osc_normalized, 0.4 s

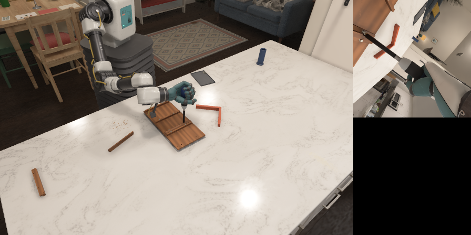R 682 -234 189, 96 25 -10, -26 96 -9, 0, tips 35 61 104, 20 35 71, 5 34 70, -9 31 66, -23 36 55. Base. Camera 1074 -971 832, -42 61 -67, 83 56 -1

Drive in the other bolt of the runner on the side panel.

[-0.003, 0.002, -0.008, 0.000, 0.000, 0.000, 1.00, 0.000, 0.000, 0.000, 0.000, 0.000, 0.000, 0.000, 0.000, 0.000, 0.000, 0.000, 0.000, -0.007, -0.007, -0.001, 0.000, 0.000, 0.000]
